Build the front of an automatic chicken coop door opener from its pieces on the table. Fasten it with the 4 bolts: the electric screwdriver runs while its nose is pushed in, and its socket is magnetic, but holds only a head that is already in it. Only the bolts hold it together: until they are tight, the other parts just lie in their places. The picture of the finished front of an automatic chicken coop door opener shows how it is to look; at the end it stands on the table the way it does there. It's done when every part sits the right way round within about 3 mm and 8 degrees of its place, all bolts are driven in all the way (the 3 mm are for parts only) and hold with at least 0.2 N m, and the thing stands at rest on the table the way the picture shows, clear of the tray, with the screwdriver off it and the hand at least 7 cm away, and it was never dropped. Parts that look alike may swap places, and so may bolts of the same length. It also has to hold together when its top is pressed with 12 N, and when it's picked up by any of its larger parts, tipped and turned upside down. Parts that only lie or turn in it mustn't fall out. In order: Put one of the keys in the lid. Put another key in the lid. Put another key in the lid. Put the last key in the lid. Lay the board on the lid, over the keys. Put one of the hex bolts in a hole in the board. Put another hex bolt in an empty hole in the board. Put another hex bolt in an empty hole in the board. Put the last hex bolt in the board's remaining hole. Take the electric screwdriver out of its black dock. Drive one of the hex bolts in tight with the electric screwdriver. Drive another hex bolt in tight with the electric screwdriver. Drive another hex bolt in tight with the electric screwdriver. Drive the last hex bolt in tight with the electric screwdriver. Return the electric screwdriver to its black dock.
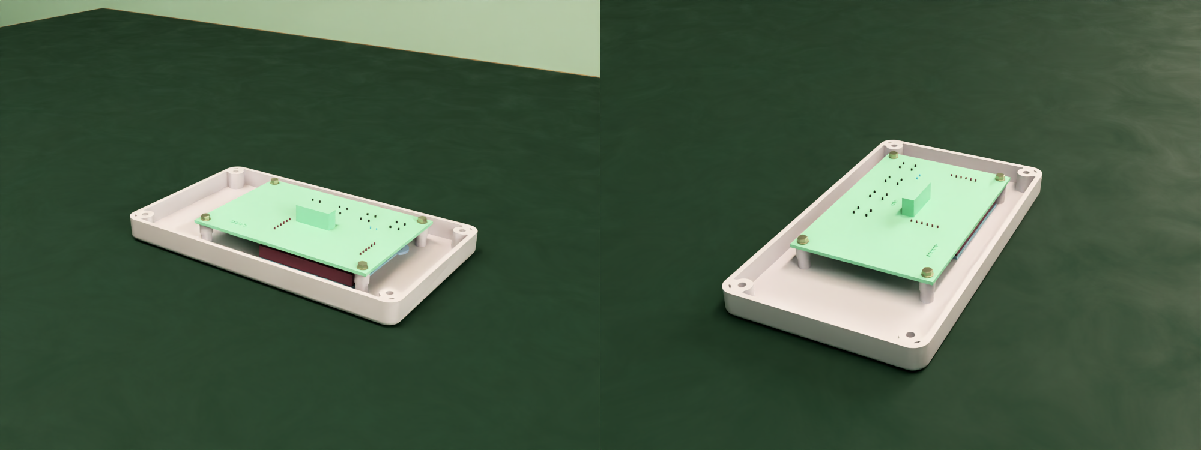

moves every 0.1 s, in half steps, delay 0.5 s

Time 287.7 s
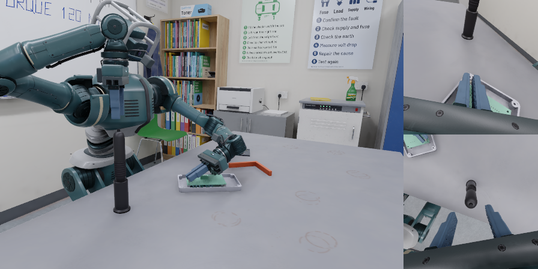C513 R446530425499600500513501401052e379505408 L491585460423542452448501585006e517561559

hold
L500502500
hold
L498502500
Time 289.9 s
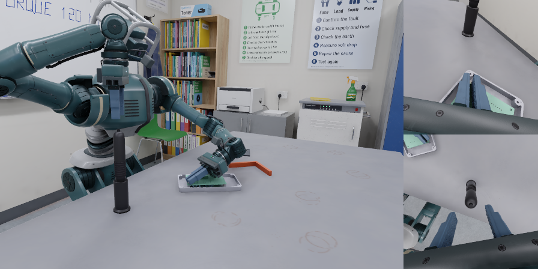C513 R446530425499600500513501401052e379505408 L491588460423542452448501585006e517562559

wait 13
L500500500500500500505
hold
hold
hold
hold
hold
hold
hold
hold
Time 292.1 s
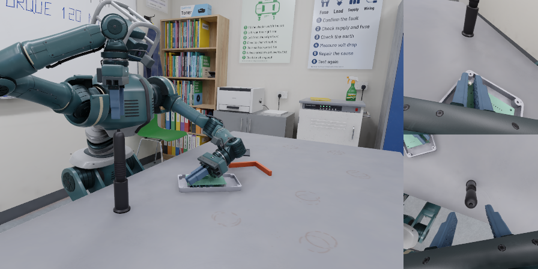C513 R446530425499600500513501401052e379505408 L491588460423542452448501585011e517562559

hold
hold
hold
hold
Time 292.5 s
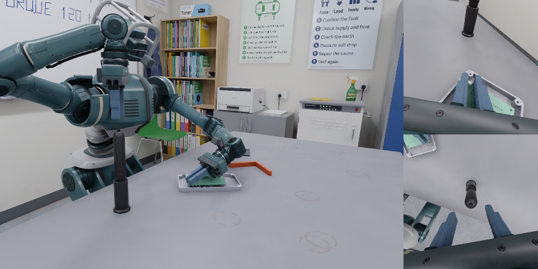C513 R446530425499600500513501401052e379505408 L491588460423542452448501585011e517562559

hold
hold
hold
hold
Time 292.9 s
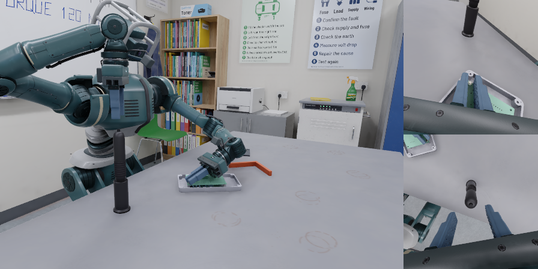C513 R446530425499600500513501401052e379505408 L491588460423542452448501585011e517562559

hold
hold
hold
hold
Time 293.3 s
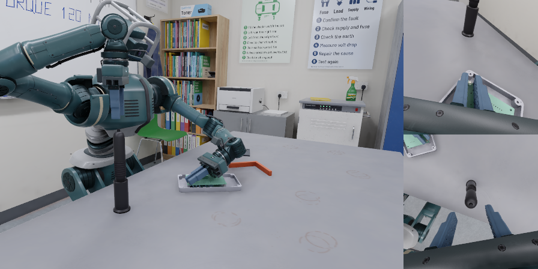C513 R446530425499600500513501401052e379505408 L491588460423542452448501585011e517562559

hold
hold
hold
hold
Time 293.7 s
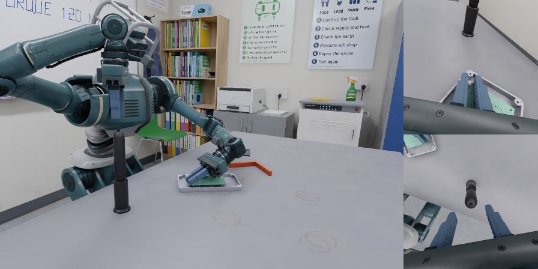C513 R446530425499600500513501401052e379505408 L491588460423542452448501585011e517562559

hold
hold
hold
hold
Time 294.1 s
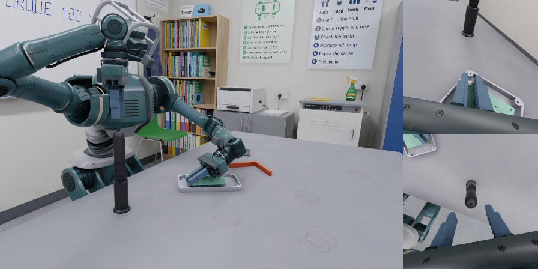C513 R446530425499600500513501401052e379505408 L491588460423542452448501585011e517562559

hold
hold
hold
hold
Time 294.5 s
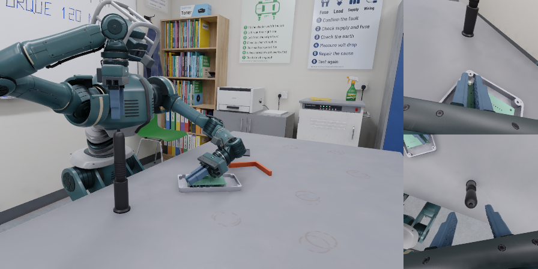C513 R446530425499600500513501401052e379505408 L491588460423542452448501585011e517562559

hold
hold
hold
hold
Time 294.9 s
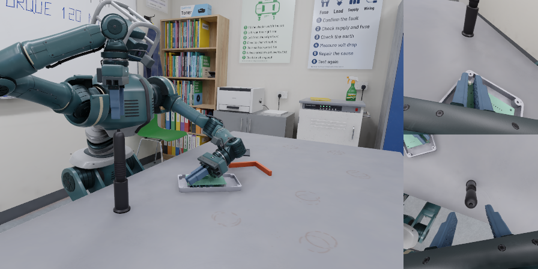C513 R446530425499600500513501401052e379505408 L491588460423542452448501585011e517562559

hold
hold
hold
hold
